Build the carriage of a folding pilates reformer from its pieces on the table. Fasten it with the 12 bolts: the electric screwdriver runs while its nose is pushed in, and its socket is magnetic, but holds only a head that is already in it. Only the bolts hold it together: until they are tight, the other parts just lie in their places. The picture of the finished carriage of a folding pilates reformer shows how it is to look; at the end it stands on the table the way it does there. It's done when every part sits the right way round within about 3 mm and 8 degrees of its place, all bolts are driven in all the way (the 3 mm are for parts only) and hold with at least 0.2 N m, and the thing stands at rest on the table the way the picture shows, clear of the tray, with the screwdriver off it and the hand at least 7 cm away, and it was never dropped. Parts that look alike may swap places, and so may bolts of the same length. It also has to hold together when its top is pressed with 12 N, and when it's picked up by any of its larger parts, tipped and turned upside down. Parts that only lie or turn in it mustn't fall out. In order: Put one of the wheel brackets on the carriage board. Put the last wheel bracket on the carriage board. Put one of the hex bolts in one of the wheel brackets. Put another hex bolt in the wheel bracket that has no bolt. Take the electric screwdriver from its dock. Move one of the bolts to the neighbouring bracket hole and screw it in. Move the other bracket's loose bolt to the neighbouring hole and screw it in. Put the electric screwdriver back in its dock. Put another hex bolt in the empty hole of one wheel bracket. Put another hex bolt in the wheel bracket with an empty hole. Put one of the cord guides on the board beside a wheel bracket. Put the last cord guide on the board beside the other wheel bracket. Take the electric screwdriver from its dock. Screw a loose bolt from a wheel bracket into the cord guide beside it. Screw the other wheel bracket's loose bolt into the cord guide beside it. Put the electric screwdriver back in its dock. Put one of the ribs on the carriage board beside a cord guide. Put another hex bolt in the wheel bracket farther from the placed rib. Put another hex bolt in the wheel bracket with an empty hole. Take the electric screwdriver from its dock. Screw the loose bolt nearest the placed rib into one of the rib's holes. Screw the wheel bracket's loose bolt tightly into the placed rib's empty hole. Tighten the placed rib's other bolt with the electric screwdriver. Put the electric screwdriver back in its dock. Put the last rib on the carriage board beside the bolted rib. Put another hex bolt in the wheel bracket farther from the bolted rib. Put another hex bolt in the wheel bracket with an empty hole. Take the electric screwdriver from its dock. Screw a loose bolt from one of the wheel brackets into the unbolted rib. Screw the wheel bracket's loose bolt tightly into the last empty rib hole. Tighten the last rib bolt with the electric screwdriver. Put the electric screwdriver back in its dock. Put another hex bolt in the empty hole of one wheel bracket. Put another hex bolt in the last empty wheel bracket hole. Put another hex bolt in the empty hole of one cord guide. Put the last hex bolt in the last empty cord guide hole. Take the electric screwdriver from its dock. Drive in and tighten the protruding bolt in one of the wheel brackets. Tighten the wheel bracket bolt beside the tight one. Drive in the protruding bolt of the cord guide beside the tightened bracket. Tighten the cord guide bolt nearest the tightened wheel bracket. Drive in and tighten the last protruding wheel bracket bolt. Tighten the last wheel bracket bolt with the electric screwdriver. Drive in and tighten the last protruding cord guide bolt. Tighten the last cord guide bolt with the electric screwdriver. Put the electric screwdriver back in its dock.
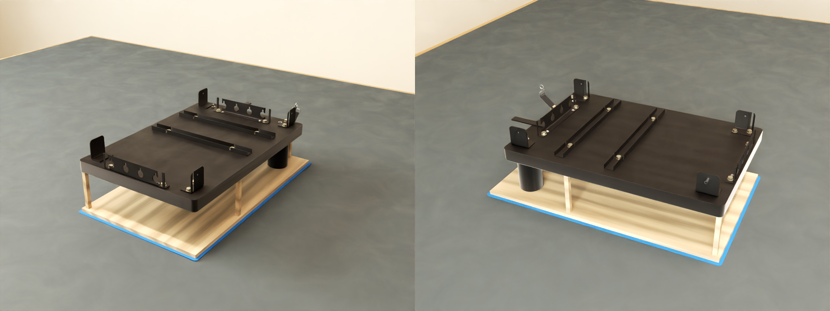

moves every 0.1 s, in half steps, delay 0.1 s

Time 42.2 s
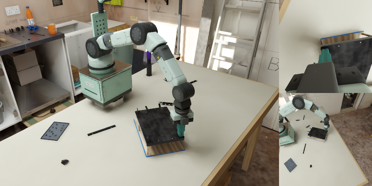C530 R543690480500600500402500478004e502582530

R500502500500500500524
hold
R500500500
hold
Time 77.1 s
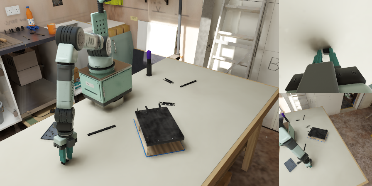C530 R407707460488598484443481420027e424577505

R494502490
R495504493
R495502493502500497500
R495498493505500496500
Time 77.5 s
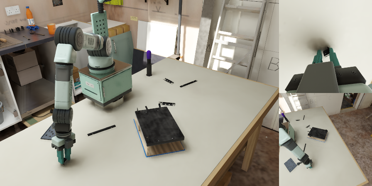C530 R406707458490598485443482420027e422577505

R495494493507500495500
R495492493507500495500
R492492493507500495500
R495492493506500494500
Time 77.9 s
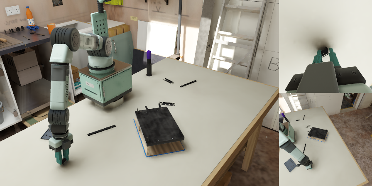C530 R405705457492599490442487419027e418578506

R493494492506500494500
R495498493508500493485
R493498492508500493500
R495498493507500495500
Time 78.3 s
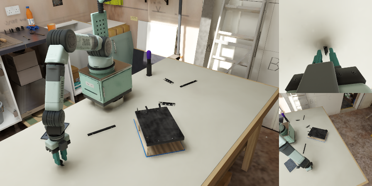C530 R404705455497600495442494419020e414581506

R493500492507500495500
R496500491506500494518
hold
hold
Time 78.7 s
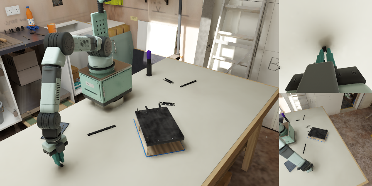C530 R403704453500600499441499419021e411583506

R500500500
hold
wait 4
Re486504504
hold
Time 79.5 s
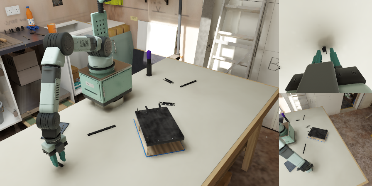C530 R403704453500600499442499419030e410583506

hold
R500500500
hold
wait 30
R500504500502500501482
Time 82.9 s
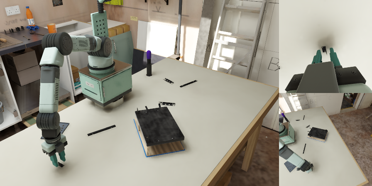C530 R402704453500600499441499419030e409584507

R499514497
R499520497
R498520499
R498516499
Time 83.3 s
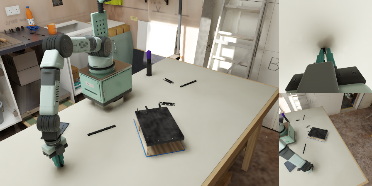C530 R402708453500600500441500419012e409587505

hold
R500502500498500499488
hold
hold
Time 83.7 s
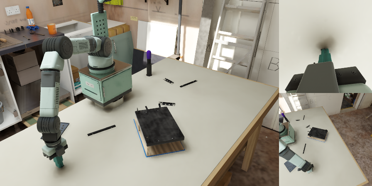C530 R402709453500600499441499419000e409587505

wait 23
R500496500500498500500
R502480501
R510462503500494500500
R532450513500484500500
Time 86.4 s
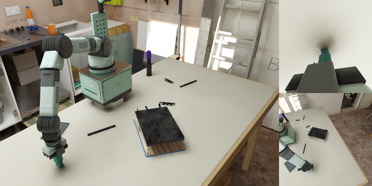C530 R403706453500600499442499418000e409584506

R556450527500474500500
R576454536500464500500
R586462542500458500500
R594468549500452500500
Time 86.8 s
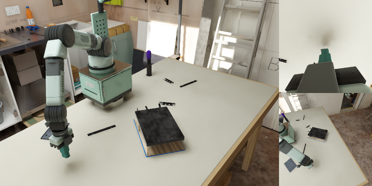C530 R415696459500600499461499408000e416571510

R593472551500448500500
R591474550500444500500
R592476552500442500500
R595476556502438501500
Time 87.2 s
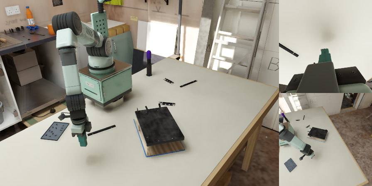C530 R435690470500600498499498400000e425562514

R592478557502438501500
R591480559502436501500
R588480559500434500500
R589480562500434500500
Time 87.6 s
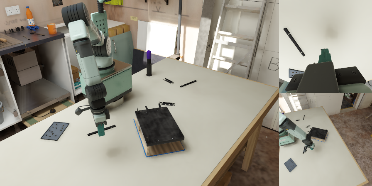C530 R454686482500600499543499410000e435555518

R588478564501434498500
R586478563503434499500
R586478563502434501500
R585478565500436500500
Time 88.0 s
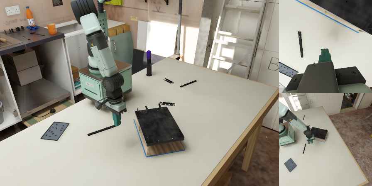C530 R474681497500600499584500446000e444550523

R583480568500440500500
R583480568502442501500
R586480567503446499500
R589480567501448498500
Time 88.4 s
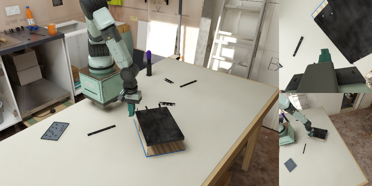C530 R492676512500600500599500485000e453547527

R587482566501452498500
R589486567500458500500
R590492565500466500500
R589500562502478501500
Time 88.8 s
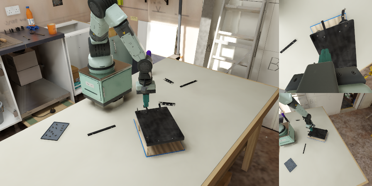C530 R508674524500600500599500513000e464547530

R587508557503488499500
R581520548
R566530538500498500500
R547544527
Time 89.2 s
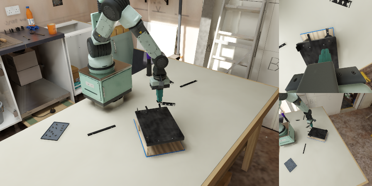C530 R525676536500600501598500521000e478553532

R527548513
R511542504
R503528502
R502514501
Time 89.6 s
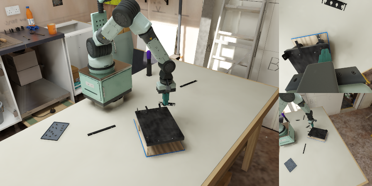C530 R530686538500600501598500522000e485559531

hold
hold
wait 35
R498502499
R498510499
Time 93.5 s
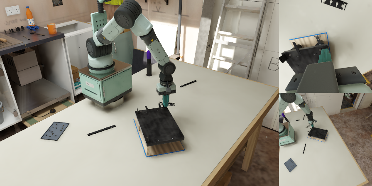C530 R530686538500600501598500522000e485559531

R497516501
R497516501
R498512499
R498508499
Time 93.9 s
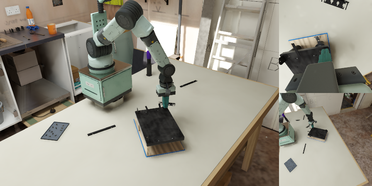C530 R530689538500600501598500522000e487561531

R500504500
R500502500
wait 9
R500502500500500500514
R500502500500500500506
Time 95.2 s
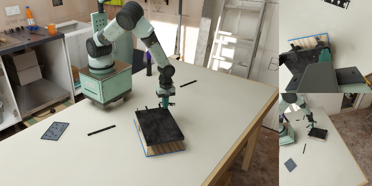C530 R530690538500600500598500522000e487561531

R500502500500500500528
hold
hold
hold
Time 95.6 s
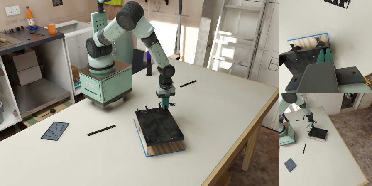C530 R530690538500600500598500522028e488562531

hold
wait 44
R500496500
R500478500
R497458501
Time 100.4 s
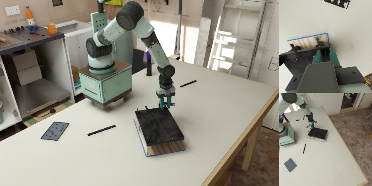C530 R530689538500600500598500522028e487560531

R490440497
R477428492
R452428479
R428436468
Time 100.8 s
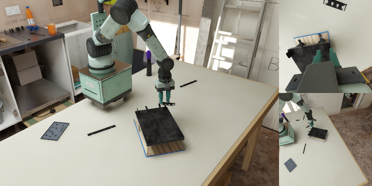C530 R525674536500600500598500522028e475551533

R412450464502500504500
R403458463505500507540
R398468465506500513540
R395474466509500517540
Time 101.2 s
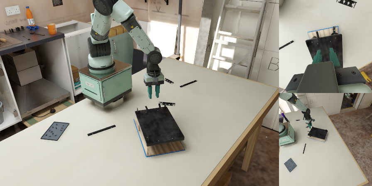C530 R508666529497600502598503522028e457543534

R394480467510500519540
R395484470510502519500
R394488472509508521500
R388492475507518525500
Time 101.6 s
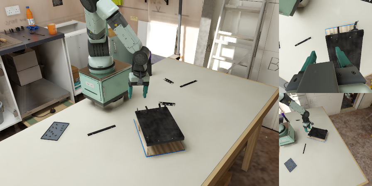C530 R483662522482598509597516520070e446541534

R388494478503532527500
R389496481498544531500
R392498484493554533500
R390502488486562536500
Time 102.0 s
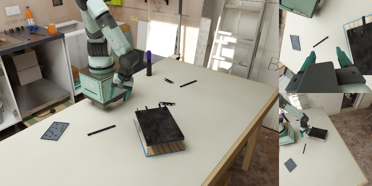C530 R460661517466593517593536491070e441540535

R387504488481568537500
R384508489477570540500
R385512492473572540500
R387514493467570541500
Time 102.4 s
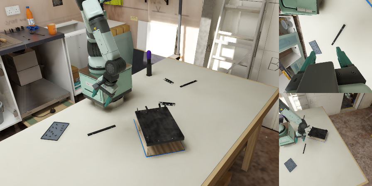C530 R436662515453585524565552444070e441541533

R387516496465570542500
R390518499462568538500e490520473
R392524500460566535500
R393532501457562531500
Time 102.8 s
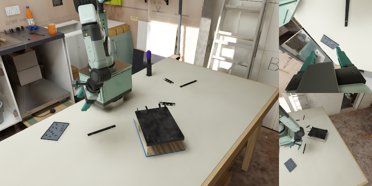C530 R413666515444578528515542411070e438545528

R398538502456558528500
R401542504458554525500
R413546503464546519500
R426550504470538515500
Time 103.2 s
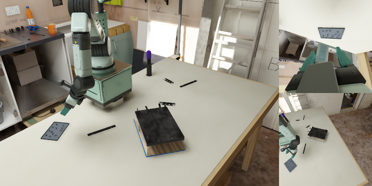C530 R392675515442577528473515405070e435552521

R448552503478528510500
R465550501483520509500
R482540499490512506500
R494530499
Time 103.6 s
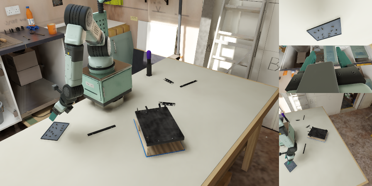C530 R384684516442577528457502409070e435561513

R498516499497502501500
hold
hold
hold
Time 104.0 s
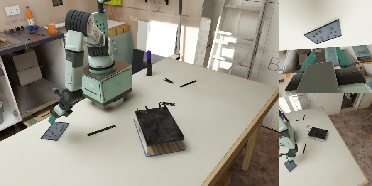C530 R384687516442577528456500410070e435563512

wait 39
R501500503492516493500
R501498505484536484500
R501504507483556477500
R503514506488564472460
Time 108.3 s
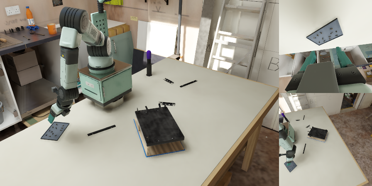C530 R384687517461585535432499427070e424559516

R505520507493572473460e376510533
R507520508499574474460
R508518507507576476461
R507514504511576476500
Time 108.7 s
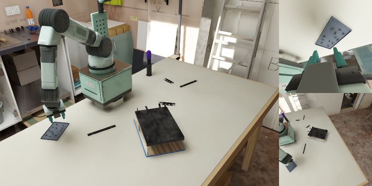C530 R385691518493589545407511465038e401563522

R507514504516578479500
R507514504522578482500
R505514503527582485500
R503514502529582486500
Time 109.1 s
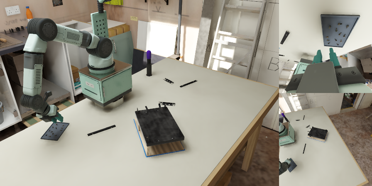C530 R386693519532580550406524523027e386575524

R503514499533582487500e439566518
R499514497536582486500
R499514495537580487500
R499516495538576485500
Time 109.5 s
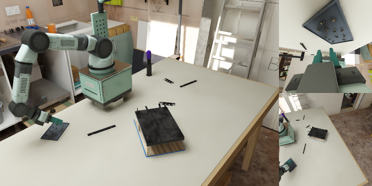C530 R386696519566564539438518576027e375588527

R499520495541568480500
R499522495543562474500
R500524496530540476500
R501524498513520482500
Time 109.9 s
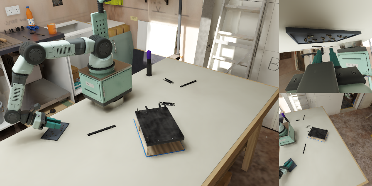C530 R386701518587544522476500597027e367605531

R501516498501506489500
R500508500
hold
R500500500
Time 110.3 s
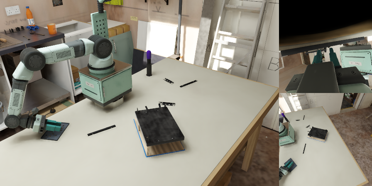C530 R386703518590539520479500598027e366610532

hold
hold
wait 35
R500502500500502500485
R503504499500504500500
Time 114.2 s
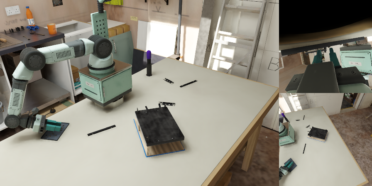C530 R386703518590539519479500598027e366609532

R503506499500506500500
R503506499
R500508500
R500508500
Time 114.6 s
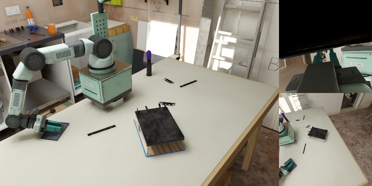C530 R387704517590539517482500598027e365610533

R500508500
R500506500
R500504500
hold
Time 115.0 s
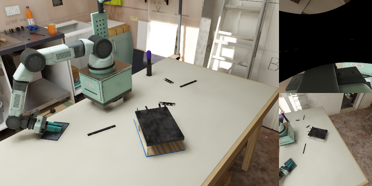C530 R387705517590539517482500598012e365611533

R500502500
hold
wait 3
Re509500489
hold
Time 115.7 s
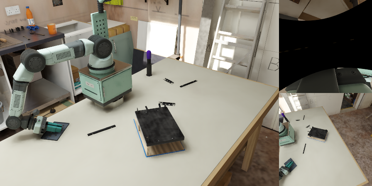C530 R387706517590539517482500598012e366612532

hold
hold
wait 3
R500500500500500500487
hold
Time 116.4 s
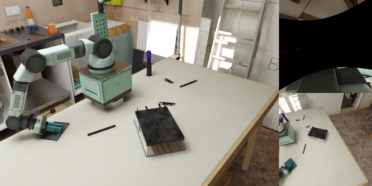C530 R387706517590539517482500598007e366612531

hold
hold
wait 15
R500492500
R502474501498498499500
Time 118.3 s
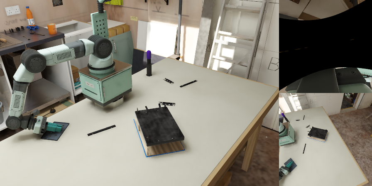C530 R387705518590539517482500598006e366611531

R513458498492496498500
R534446492483492497500
R560446484472488496500
R580450477465484494500
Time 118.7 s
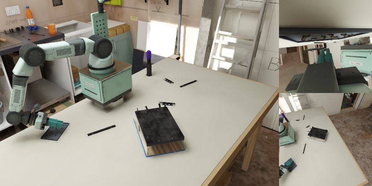C530 R394695516590540517476512596006e368599531

R591460474458482492500
R597466470452480491500
R600470470446478490500
R601472468443476491500
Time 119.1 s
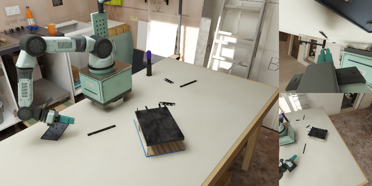C530 R416687510590539517464549579006e372590530

R598474469440474491500
R598476469439474493500e509480500
R600478470436472498500
R599480471434470504500
